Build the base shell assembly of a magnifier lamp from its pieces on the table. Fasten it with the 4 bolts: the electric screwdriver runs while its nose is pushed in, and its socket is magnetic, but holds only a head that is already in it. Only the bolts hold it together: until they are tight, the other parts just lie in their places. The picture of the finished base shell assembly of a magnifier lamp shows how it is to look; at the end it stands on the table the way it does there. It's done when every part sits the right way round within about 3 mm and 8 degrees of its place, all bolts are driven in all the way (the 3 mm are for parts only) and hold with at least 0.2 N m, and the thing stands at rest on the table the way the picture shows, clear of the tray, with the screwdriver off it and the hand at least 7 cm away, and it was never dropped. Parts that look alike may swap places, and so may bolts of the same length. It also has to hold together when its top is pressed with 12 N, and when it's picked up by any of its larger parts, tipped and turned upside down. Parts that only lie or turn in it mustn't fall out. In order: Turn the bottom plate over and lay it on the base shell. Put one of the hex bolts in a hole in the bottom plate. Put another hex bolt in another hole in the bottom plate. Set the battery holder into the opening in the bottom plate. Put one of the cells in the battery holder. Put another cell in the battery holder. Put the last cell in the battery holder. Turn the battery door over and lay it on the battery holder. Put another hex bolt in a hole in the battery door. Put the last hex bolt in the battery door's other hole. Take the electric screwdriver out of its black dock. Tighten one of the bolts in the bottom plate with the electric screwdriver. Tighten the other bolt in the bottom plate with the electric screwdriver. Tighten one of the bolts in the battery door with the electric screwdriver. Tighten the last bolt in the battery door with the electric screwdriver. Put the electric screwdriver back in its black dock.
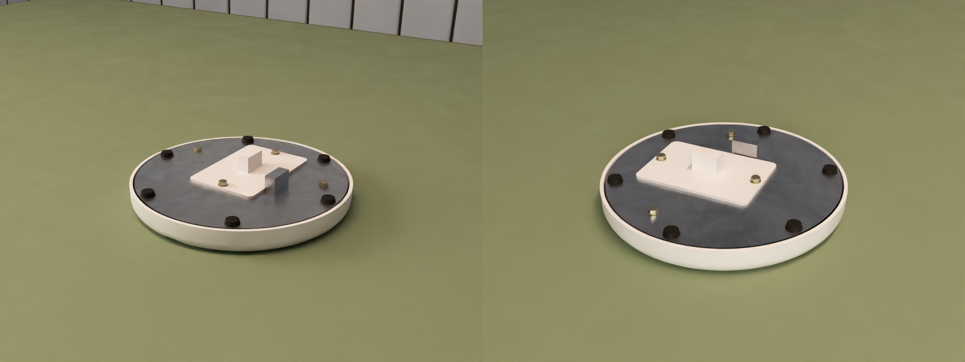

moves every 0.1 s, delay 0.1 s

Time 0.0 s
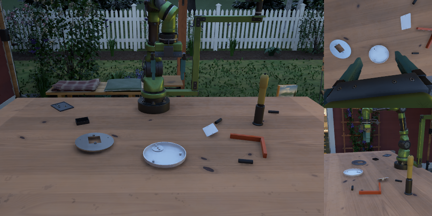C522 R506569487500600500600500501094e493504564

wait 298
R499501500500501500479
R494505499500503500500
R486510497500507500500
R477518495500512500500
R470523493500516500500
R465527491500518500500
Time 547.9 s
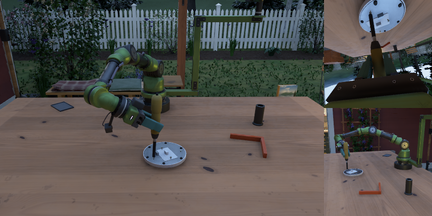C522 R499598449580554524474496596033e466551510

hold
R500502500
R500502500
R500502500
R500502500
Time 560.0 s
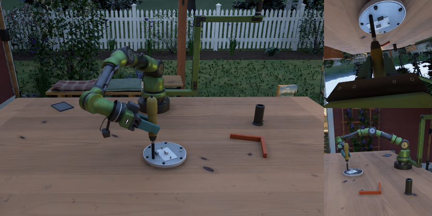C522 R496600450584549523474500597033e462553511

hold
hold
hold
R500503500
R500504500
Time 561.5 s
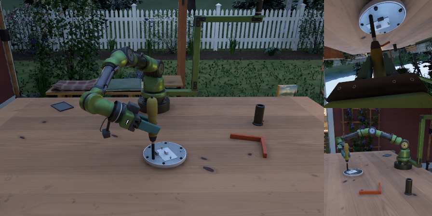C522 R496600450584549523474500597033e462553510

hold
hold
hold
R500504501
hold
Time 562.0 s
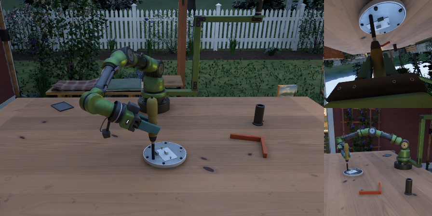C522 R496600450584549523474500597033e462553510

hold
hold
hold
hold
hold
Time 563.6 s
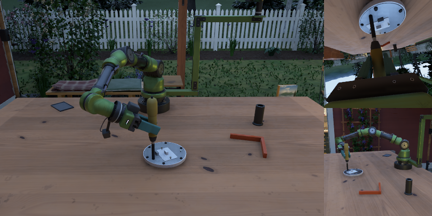C522 R496601450584549523474500597033e462553511

hold
hold
hold
hold
hold
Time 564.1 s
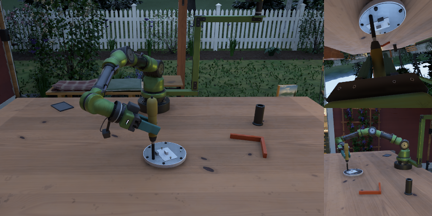C522 R496601450584549523474500597033e462553511

hold
hold
hold
hold
hold
hold
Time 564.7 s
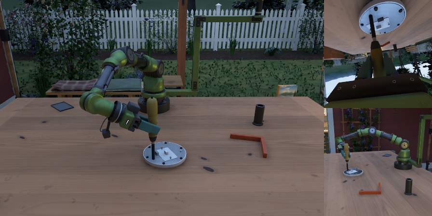C522 R496601450584549523474500597033e462553511

hold
hold
hold
hold
hold
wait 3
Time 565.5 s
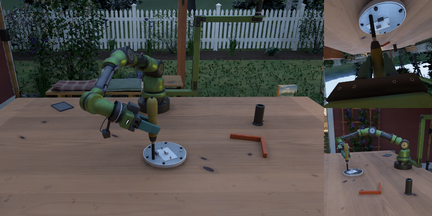C522 R496601450584549523474500597033e462553511

hold
hold
hold
R500502500500499500500
R500499500500498500500
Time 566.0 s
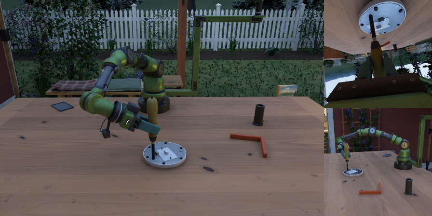C522 R496601450584549523474500597033e462553511

R500498501500497500500
R500498501500497500500
R500496500500497500500
R500495500500497500500e498508498
R500495500500498500500
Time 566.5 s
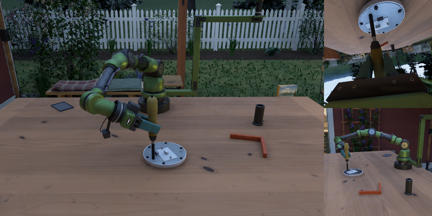C522 R496599450583549527469500595033e463556509

hold
hold
hold
hold
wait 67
R501494501
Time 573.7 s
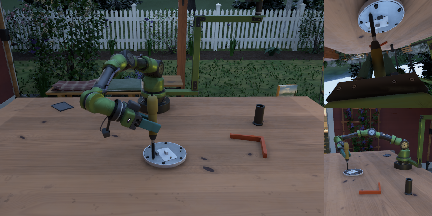C522 R496599450582549528468500595033e462557509

R503489501e497496503
R512487504501500501500
R522490508501501502500
R533491511502502502500
R540493514503503503500
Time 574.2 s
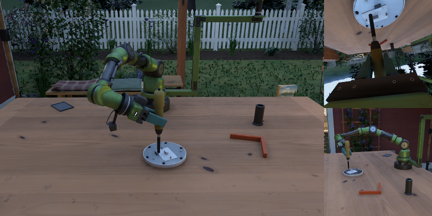C522 R501595452582550528468499595033e462551511

R541496514502503503500
R537500513502503503500
R528503510502502502500
R520505507501501502500
R511507504501501501500
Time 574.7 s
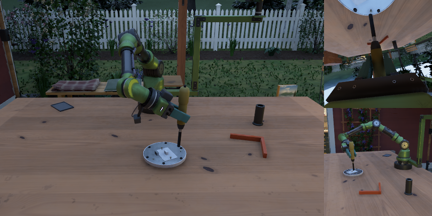C522 R521594459580553526473493596033e469538517

R505508503
R500506501500500500500
hold
R499500500
hold
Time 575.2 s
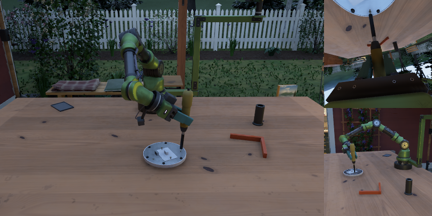C522 R524597460580554526474492596033e470537517

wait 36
R500501500
R499503500
R499504500
R499503500
R500503500
R500502499
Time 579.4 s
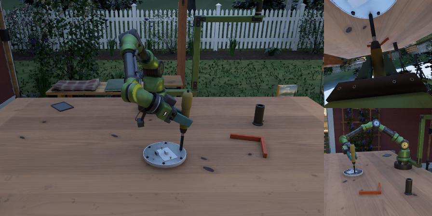C522 R523599460580554526474492596033e469538516

R500503500
R499504500
hold
hold
hold
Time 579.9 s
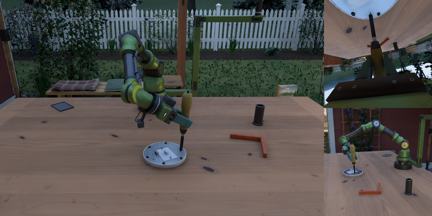C522 R523599460580554526474492596033e469538516

R499503501499500499500
R498503502498500498500
R497503503497500497500
R496502503497500497500
R496502503497500497500
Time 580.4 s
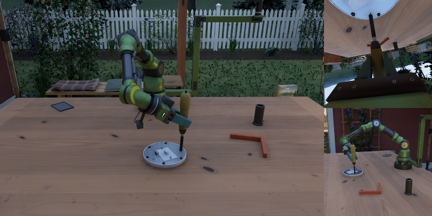C522 R522599461582552525474495596033e468538517

R496503503497500497500
R497503502498500498500
R498503501
R499503501499500500500
hold
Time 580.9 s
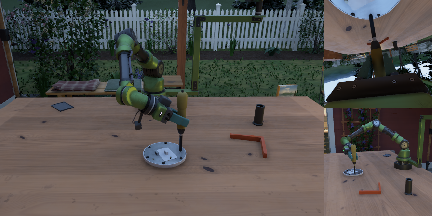C522 R521599462584549523474499597033e466537518

hold
hold
hold
hold
hold
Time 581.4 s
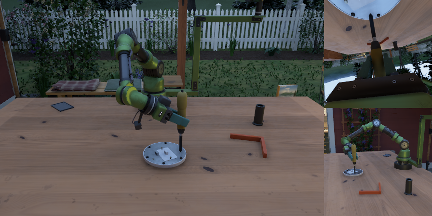C522 R521599462584549523474499597033e465537518

hold
hold
hold
hold
hold
hold
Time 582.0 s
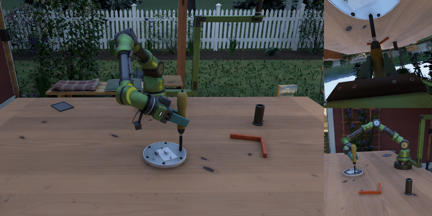C522 R521599462584549523474499597033e465537518

hold
hold
hold
hold
hold
hold
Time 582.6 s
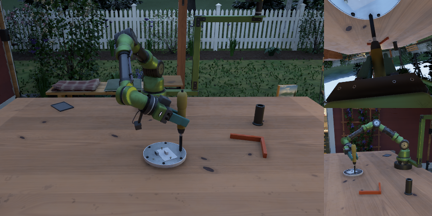C522 R521599462584549523474499597033e465537518

hold
hold
hold
hold
hold
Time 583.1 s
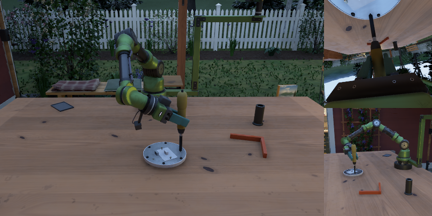C522 R521599462584549523474499597033e465537518

hold
hold
hold
hold
hold
hold
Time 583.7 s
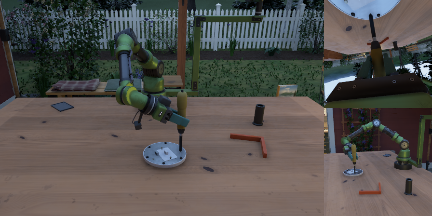C522 R521599462584549523474499597033e465537518

hold
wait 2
R498503501498500499500
R497503502498500498500
R498503501498500498500
hold
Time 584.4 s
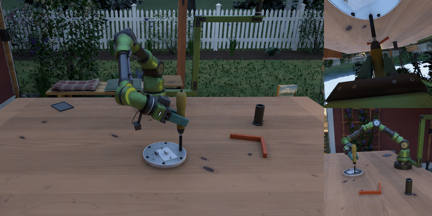C522 R520599462585548522474501597033e464537519

hold
hold
hold
hold
hold
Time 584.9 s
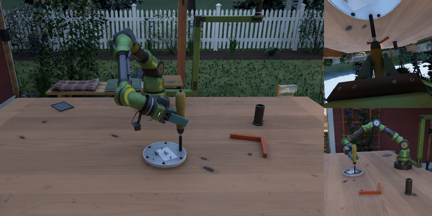C522 R520600462585548522474501597033e464537519

hold
hold
hold
hold
hold
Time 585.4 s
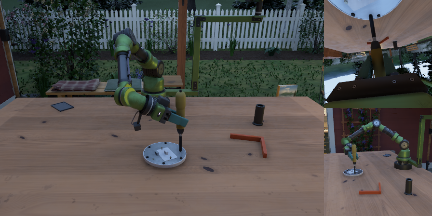C522 R520600462585548522474501597033e464537519

hold
hold
hold
hold
hold
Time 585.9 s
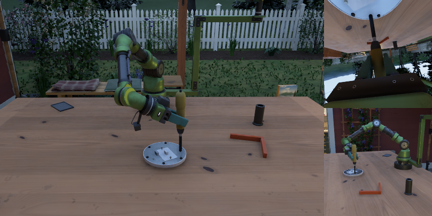C522 R520600462585548522474501597033e464537519

hold
hold
hold
hold
hold
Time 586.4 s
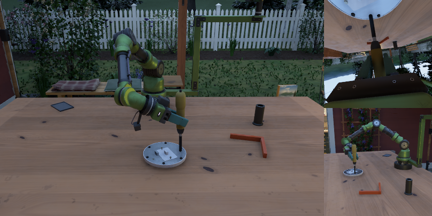C522 R520600462585548522474501597033e464537519

hold
hold
hold
hold
hold
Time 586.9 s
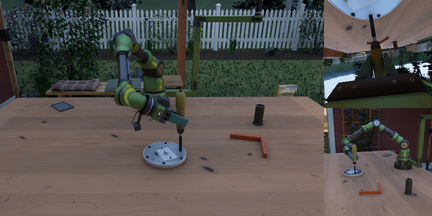C522 R520600462585548522474501597033e464537519

hold
hold
hold
hold
R502503499500500502500
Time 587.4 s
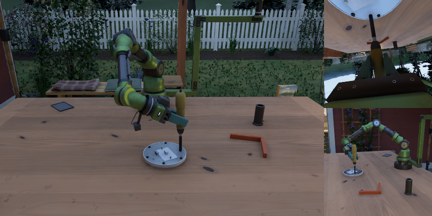C522 R520600462585548522474501597033e464537519

R502504499501499502500
hold
R500503500500500500500
R500503500
hold
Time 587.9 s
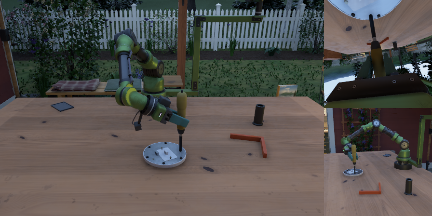C522 R521600462584549523474500596033e465538518

hold
hold
hold
R500503500
hold
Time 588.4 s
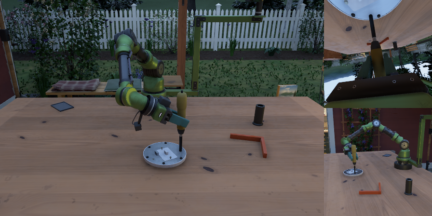C522 R521600462584549523474500596033e465538518

hold
hold
R500503500
hold
hold
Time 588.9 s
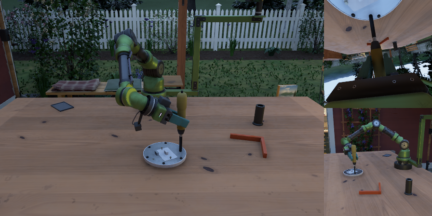C522 R521600462584549523474499596033e465538518

R500504500
hold
hold
hold
hold
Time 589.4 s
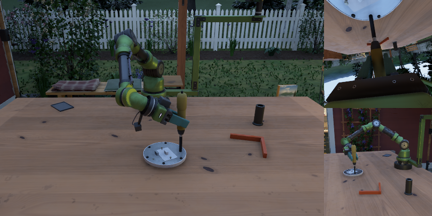C522 R521600462584549523474499596033e465538518

hold
hold
hold
hold
R500503500
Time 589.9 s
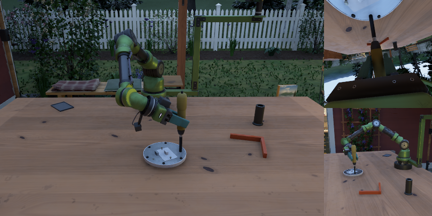C522 R521600462584549523474499596033e465538518

hold
hold
R500503500
hold
hold
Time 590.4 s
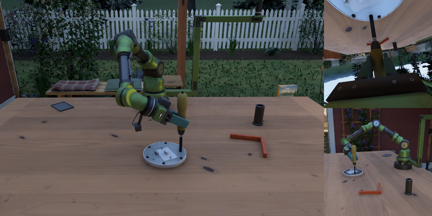C522 R521601462584549524473500596032e465538517

hold
hold
hold
hold
hold
hold
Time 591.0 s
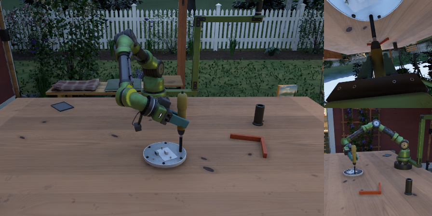C522 R521601462584549523474500596032e465538518

hold
hold
hold
hold
hold
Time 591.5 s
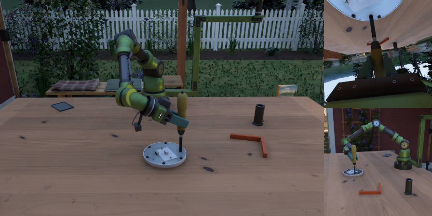C522 R521601462584549523474500596032e465538518

hold
hold
hold
hold
hold
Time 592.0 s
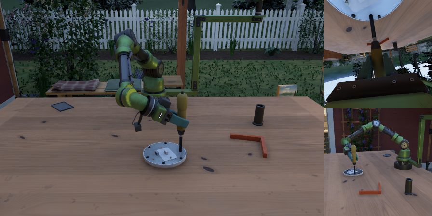C522 R521601462584549523474500596032e465538518

hold
hold
hold
hold
hold
hold
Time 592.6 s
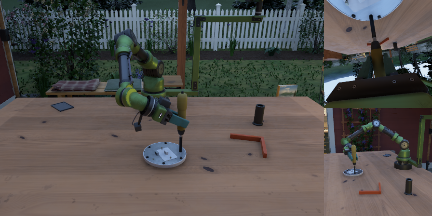C522 R521601462584549523474500596032e465538518

hold
hold
hold
hold
hold
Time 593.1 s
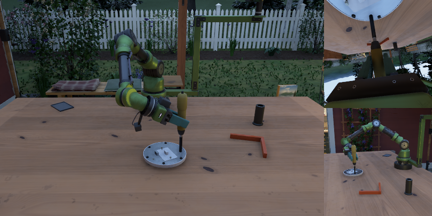C522 R521601462584549523474500596032e465538518

hold
hold
hold
hold
hold
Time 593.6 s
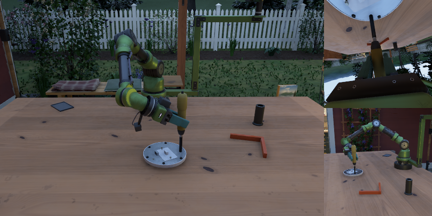C522 R521601462584549523474500596032e465538518

hold
hold
hold
R500500501500499500500
R500498501500498500500
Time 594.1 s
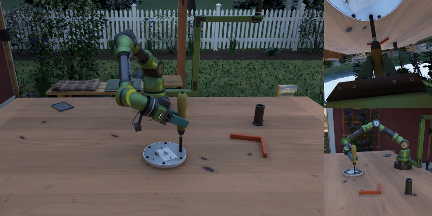C522 R521600462584549523474500596032e465538518

R500498501500497500500
R500498501500496500500
R500496501500496500500
R500494501500497500500
R500495500
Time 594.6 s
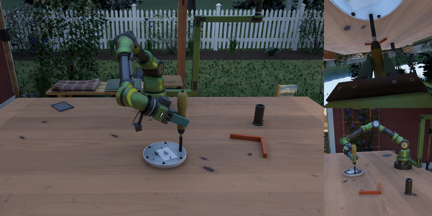C522 R521599462582549528468500595032e466539517

hold
hold
hold
hold
hold
